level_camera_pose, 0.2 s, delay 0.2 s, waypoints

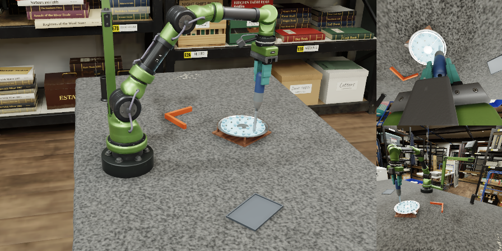R 259 539 1516, -2 100 -4, 43 -2 -90, 34. Camera 1534, 0 43 90, 100 -1 0
R565635629498600496543498410034

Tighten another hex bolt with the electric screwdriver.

R564635629499600498547498412000
